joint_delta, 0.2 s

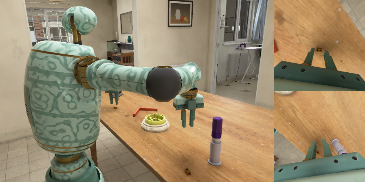R joints 109 80 -102 118 -123 103 -59, 421 -390 133, 0 0 -100, 91 -42 0, 21. L joints 61 67 -66 128 103 -107 -57, 388 289 49, 1 0 -100, -51 86 0, 33. Torso joints 245. Base. Camera -133 -947 486, 48 84 -26, 86 -50 -4

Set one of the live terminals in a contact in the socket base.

R500500500500500500500499 L482496498489479519484500
